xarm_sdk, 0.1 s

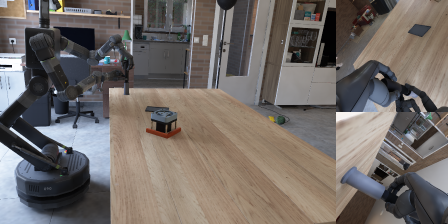R 545 90 124, 97 -23 -4, 23 97 4, 23, tips 14 27 124, 24 65 125, 6 66 124, -10 43 56, -22 42 51. L 548 81 204, -4 4 -100, -87 49 5, 24, tips 15 -26 124, 24 -62 125, 6 -68 125, -10 -44 56, -22 -42 51. Base. Camera 379 -1979 536, 23 92 -31, 97 -22 5
right.set_servo_cartesian([545.2, 90.1, 123.7, 138.1, 86.9, 125.0])
right.set_gripper_position(208)
right.move_thumb(14.1, 26.8, 123.9)
right.move_index(23.5, 65.0, 125.4)
right.move_middle(5.8, 65.6, 124.4)
right.move_ring(-10.3, 43.1, 56.1)
right.move_little(-21.7, 41.5, 51.2)
left.set_servo_cartesian([547.7, 81.3, 203.8, 177.0, 0.8, -119.2])
left.set_gripper_position(212)
left.move_thumb(15.1, -25.8, 123.8)
left.move_index(23.8, -61.6, 125.4)
left.move_middle(6.4, -67.8, 124.6)
left.move_ring(-10.2, -43.6, 55.9)
left.move_little(-21.8, -41.5, 51.1)
base.move(0.0, 0.0, 0.0)

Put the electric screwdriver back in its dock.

right.set_servo_cartesian([545.5, 89.5, 119.5, 137.5, 86.8, 124.3])
right.set_gripper_position(71)
right.move_thumb(15.4, 50.8, 115.9)
right.move_index(21.9, 53.0, 121.5)
right.move_middle(5.3, 51.5, 118.4)
right.move_ring(-10.4, 43.4, 55.9)
right.move_little(-21.0, 40.7, 51.8)
left.set_servo_cartesian([547.8, 81.8, 199.6, 177.0, 1.1, -119.1])
left.set_gripper_position(79)
left.move_thumb(14.1, -51.4, 114.9)
left.move_index(22.8, -56.8, 123.7)
left.move_middle(5.2, -52.7, 118.5)
left.move_ring(-10.3, -43.7, 55.6)
left.move_little(-21.1, -40.8, 51.8)
base.move(0.0, -0.1, 0.0)
